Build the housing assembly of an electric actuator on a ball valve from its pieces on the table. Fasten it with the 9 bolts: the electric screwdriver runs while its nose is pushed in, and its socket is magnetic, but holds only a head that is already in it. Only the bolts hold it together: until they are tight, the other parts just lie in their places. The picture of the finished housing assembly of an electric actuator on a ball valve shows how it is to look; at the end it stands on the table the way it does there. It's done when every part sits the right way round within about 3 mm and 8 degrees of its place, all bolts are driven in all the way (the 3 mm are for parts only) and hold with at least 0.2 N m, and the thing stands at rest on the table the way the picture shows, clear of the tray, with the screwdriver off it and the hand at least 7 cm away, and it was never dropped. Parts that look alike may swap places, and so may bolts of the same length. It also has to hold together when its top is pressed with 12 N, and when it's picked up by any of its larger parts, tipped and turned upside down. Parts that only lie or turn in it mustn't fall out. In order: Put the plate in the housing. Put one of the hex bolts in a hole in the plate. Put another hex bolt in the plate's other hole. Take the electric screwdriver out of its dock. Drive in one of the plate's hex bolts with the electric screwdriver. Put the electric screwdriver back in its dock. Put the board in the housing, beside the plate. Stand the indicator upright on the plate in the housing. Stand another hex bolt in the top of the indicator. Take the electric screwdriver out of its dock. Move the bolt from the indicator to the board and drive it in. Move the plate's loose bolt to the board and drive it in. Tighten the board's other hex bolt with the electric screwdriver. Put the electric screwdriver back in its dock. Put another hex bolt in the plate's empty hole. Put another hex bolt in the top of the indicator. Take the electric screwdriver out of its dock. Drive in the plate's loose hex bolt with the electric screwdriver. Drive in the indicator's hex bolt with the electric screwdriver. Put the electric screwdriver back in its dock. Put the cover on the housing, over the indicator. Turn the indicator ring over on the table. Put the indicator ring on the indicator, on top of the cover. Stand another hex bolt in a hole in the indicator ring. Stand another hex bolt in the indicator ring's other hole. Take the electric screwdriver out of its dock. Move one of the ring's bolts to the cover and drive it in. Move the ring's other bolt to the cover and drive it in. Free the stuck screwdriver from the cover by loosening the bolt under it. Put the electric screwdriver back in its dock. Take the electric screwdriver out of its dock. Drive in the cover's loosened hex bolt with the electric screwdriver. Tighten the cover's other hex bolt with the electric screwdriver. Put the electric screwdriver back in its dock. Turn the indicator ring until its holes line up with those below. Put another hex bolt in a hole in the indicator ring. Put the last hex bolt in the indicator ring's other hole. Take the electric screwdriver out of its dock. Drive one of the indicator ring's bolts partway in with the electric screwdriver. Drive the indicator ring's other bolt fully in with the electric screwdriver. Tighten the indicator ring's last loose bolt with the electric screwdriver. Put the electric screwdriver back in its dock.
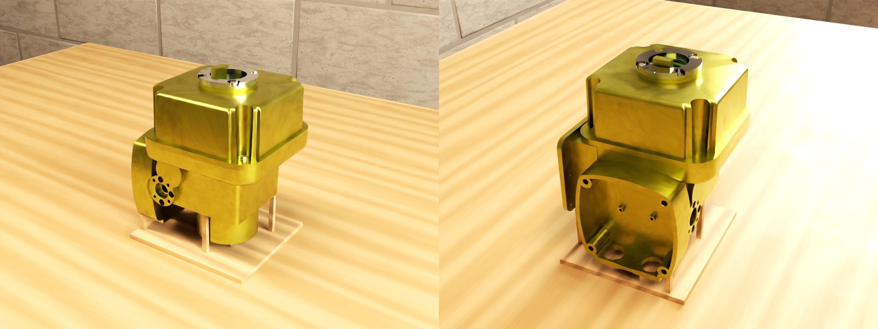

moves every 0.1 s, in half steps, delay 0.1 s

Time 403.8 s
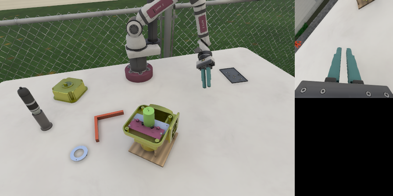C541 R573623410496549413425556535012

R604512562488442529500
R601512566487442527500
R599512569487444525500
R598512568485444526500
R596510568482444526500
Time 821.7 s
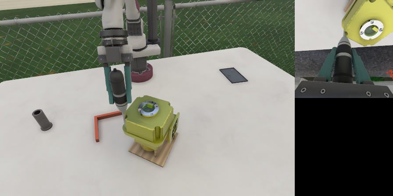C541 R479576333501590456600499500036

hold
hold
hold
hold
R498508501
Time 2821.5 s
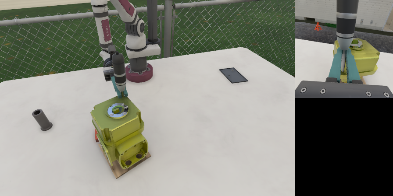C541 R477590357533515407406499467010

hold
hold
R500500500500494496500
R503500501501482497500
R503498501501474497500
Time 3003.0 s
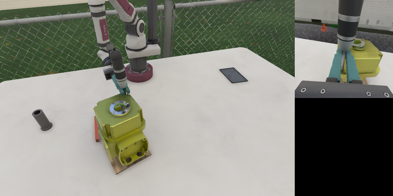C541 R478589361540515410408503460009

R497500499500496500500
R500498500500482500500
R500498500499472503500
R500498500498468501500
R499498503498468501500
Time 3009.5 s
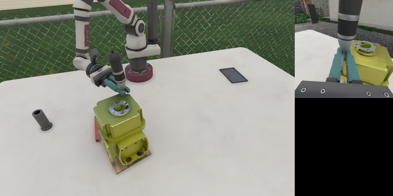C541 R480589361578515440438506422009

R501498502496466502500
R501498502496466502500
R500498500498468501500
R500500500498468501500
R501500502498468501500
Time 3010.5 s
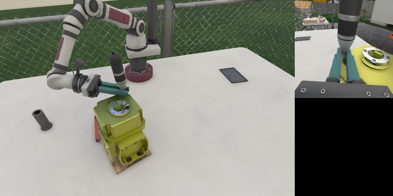C541 R481589363598515486485506401009

hold
hold
hold
hold
hold
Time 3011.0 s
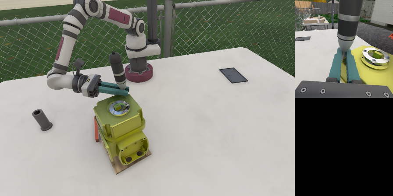C541 R481589363598515486485506401009

hold
R497500499497500499514
R496500502496498500500
R496500502496504502500
R496500497498520501500
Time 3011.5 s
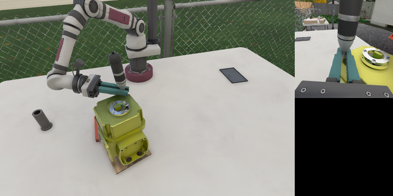C541 R480589363598515486486505401018

R498500496500532500500
R500500496500534500500
R498500496501534502500
R497498495501534502500
R497498495500534500500
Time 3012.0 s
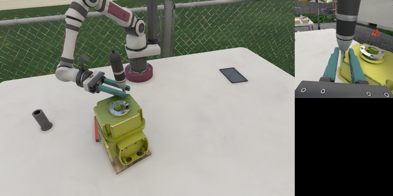C541 R480589362590515459458505409023

R498500496500534500500
R496500497500536500500
R496500497500536500500
R498500496500534500500
R498500496502534499500
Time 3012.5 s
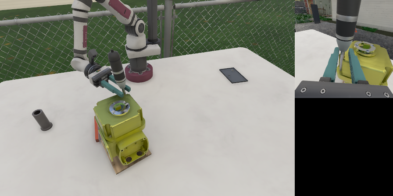C541 R479589361572515432431505428023

R498500496500534500500
R496500497500534500500
R496500497500534500500
R496500497500534500500
R496500497500528500500
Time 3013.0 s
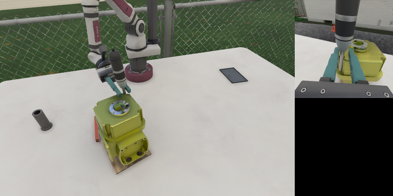C541 R478589360548515413412505452023

R497500499500516500500
hold
R500500500
R500500500500500500476
hold
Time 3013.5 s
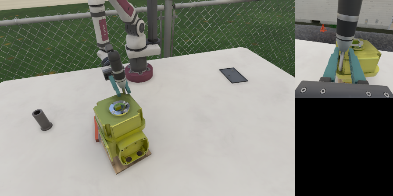C541 R477589360539515409408505462023

hold
hold
hold
hold
hold
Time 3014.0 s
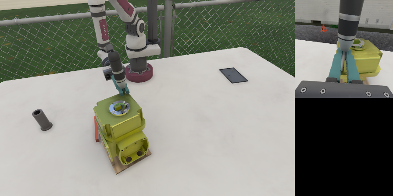C541 R478589360539515409408506461010

hold
R496500497499494503500
R498498496499482503500
R499498498497470504500
R500498500497468504500
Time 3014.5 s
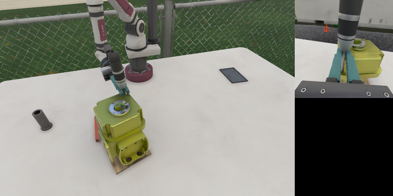C541 R478589360548515414412507452010

R500498500496468502500
R500498500496468502500
R500498500496466502500
R501498502497466504500
R501498502497466504500
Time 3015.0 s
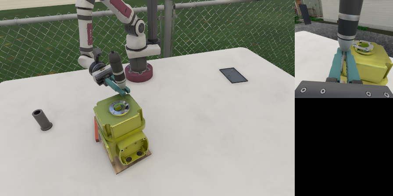C541 R480589361573515433432506427010

R501498502498468501500
R501498502498468501500
R501498502498466501500
R501498502497466499500
R501498502497466499500
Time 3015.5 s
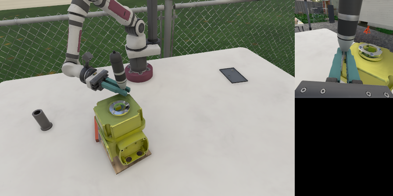C541 R481589362590515460459506409009

R501500502498468501500
R501500502498468501500
R501500502498472501500
hold
hold
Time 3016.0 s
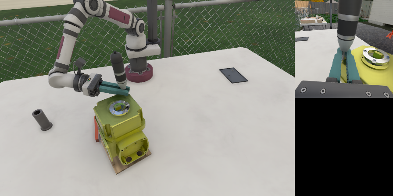C541 R481589363598515487486506401009

hold
hold
hold
hold
hold
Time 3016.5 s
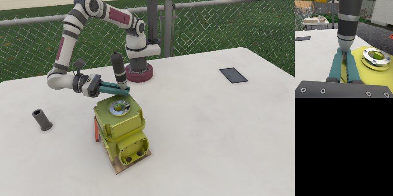C541 R481589363598515486485506401009

hold
hold
R497500499498500501514
hold
R496500500497498499500
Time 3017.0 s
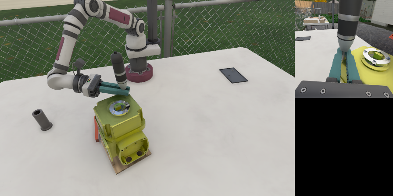C541 R481589363598515487486505401021

R496500500497508499500
R496500497500522500500
R498502496501532502500
R500500496500534500500
R500500496500536500500
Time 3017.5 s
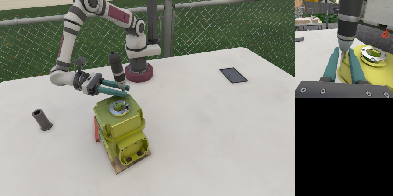C541 R480589362594515471470505405023

R498500496500536500500
R498500496500534500500
R498500496500534500500
R497500495502534499500
R497500495500536500500
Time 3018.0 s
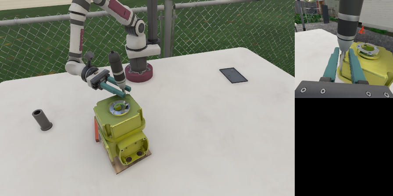C541 R480589361580514442441505420023

R498500496500536500500
R496498497501534502500
R496498497501534502500
R496500497500534500500
R496500497500534500500
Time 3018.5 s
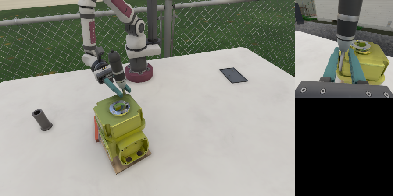C541 R479589360557515419418505443023

R496500497500536500500
R499500498500528500500
R499500498
hold
R500500500500500500477
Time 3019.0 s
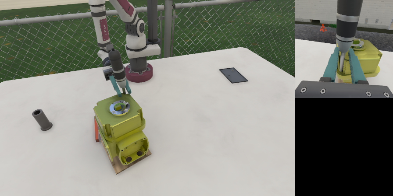C541 R478589360538515409408505462023

hold
hold
hold
hold
hold
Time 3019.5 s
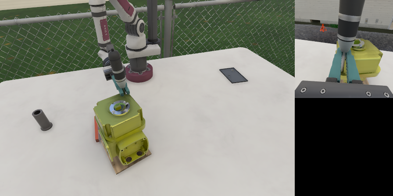C541 R478590360538515409408505462009

hold
R497498499499490503500
R500500500499478503500
R500498500498470501500
R500498500496466502500
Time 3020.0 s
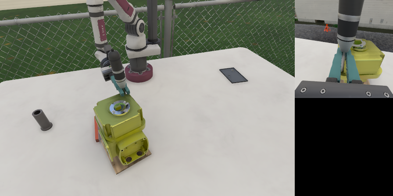C541 R479589360549515414413506452009

R500498500497466504500
R500500500497468504500
R500498500496468502500
R501498502496466502500
R501498502496466502500
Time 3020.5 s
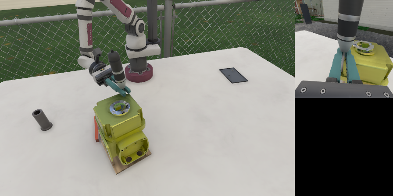C541 R480589361574515434433506426009

R501498502496468502500
R501498502498468501500
R501498502498466501500
R501498502498466501500
R501500502498466501500
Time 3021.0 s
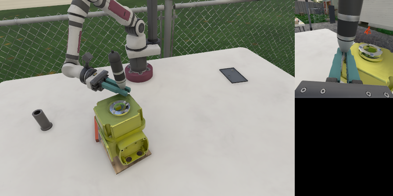C541 R481589362591515461460506409009

R501500502498466501500
R499500503498468501500
R501500502498476501500
R500500500
hold
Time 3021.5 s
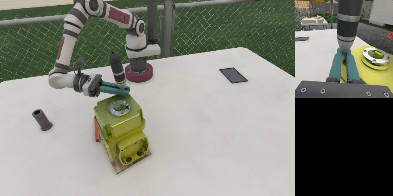C541 R481589363598515487486506401009

hold
hold
hold
hold
hold
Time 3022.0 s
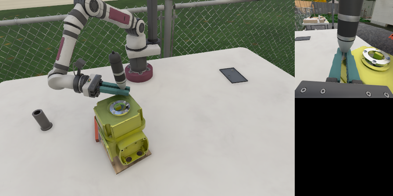C541 R481589363598515486485506401009

hold
hold
R497500499498500501514
R496500500496500502500
R492500502
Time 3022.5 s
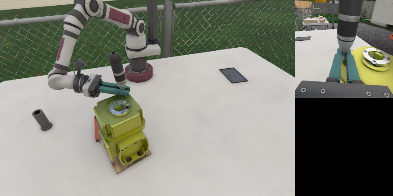C541 R481589363598515487486505401019

R493502499498512501500
R496502497500528500500
R500500496502536499500
R500498496502536499500
R497498495500534500500
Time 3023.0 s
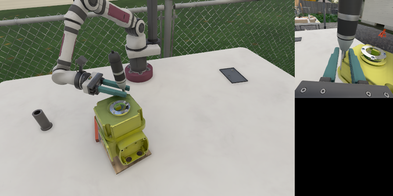C541 R480589362593515468467505406023

R498500496500534500500
R498500496500534500500
R498500496500534500500
R497500495500534500500
R497498495502536499500
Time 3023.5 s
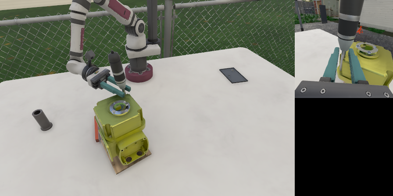C541 R479589361579514440439505421023

R498498496502536499500
R497500499500534500500
R496502497500534500500
R496500497500534500500
R496500497500534500500
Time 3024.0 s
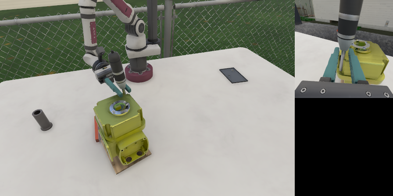C541 R478590360555515418417506445023

R496500497501532502500
R497500499501522502500
hold
hold
R502500499500498500477
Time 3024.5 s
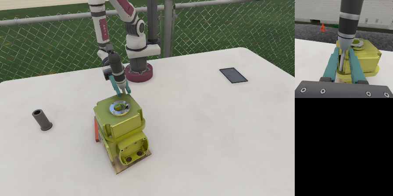C541 R477589360538515409408505462023

hold
hold
hold
R497500499
R496500497498502501500
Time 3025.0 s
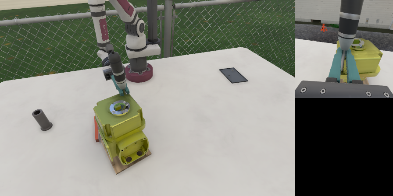C541 R478590360539516409408506461010

hold
hold
R498500496498498501500
R499500498498486501500
R501500497497474504500
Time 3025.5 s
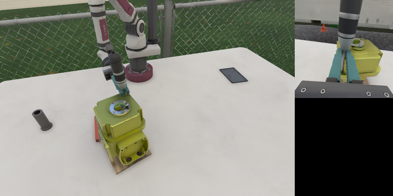C541 R478589360541515410409507459010

R502500499497468504500
R502500499496466502500
R502500499496466502500
R502500499496468502500
R502500499496468502500
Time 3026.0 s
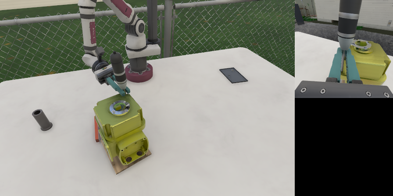C541 R479589361567515427426506433009

R500500500498468501500
R501500502498468501500
R501498502496468502500
R503498501496466502500
R501498502498466501500
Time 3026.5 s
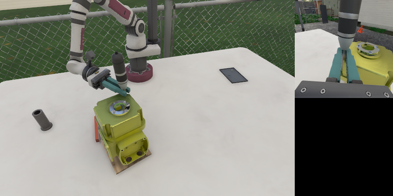C541 R480589362586515452450506413009

R501498502497468499500
R503500501497468499500
R503500501497468499500
R501500502497470499500
R500500500497480499500
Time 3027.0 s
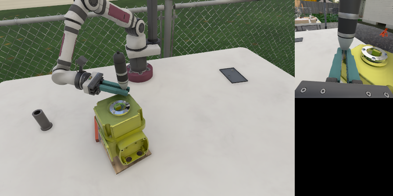C541 R481589363597515481480506402009

hold
R501500497
hold
hold
hold
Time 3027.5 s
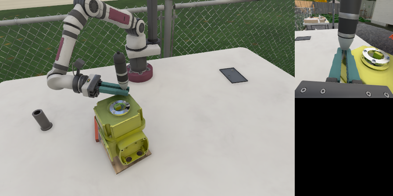C541 R481589363598515487486506401009

hold
hold
hold
hold
R502500499498500501514
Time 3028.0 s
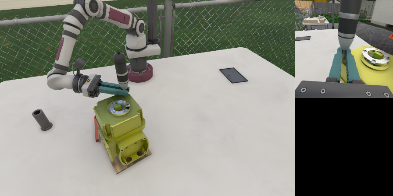C541 R481589363598515487486506401009

hold
R499498498
R498498496499510498500
R498500496499524498500
R498500496500534500500
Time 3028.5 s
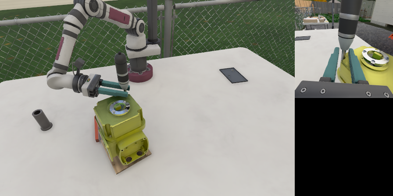C541 R481589362597515482481505402024

R498500496498536501500
R498500496498536501500
R498500496500534500500
R498500496500534500500
R498500496500536500500
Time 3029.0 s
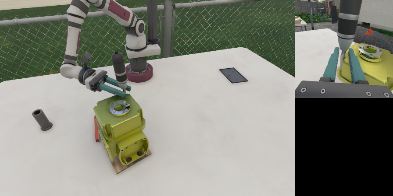C541 R480589361586515452451505413024

R496500497500536500500
R496500497499534503500
R497500495499534503500
R497500495500534500500
R498500496500534500500
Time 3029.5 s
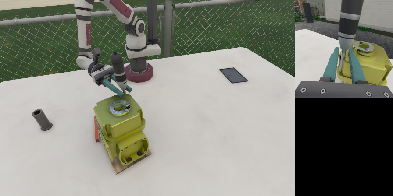C541 R479589360566515426425504434024

R498500496498536501500
R496500497498536501500
R496500497499534503500
R497500499501524502500
hold
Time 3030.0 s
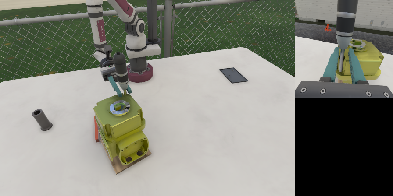C541 R478590360540515410408502460024

hold
R500500500500500500476
hold
hold
hold
